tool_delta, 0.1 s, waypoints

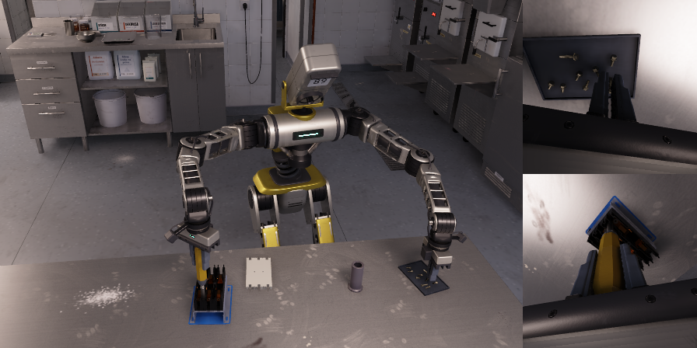R -171 891 1078, 0 100 0, -82 0 57, 27. L 549 1065 1223, 0 100 0, 10 0 -99, 6. Base. Camera 1864, 0 49 87, 100 0 0

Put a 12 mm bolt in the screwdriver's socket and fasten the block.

R500500508500500498473 L499500499500500500502 B500500500
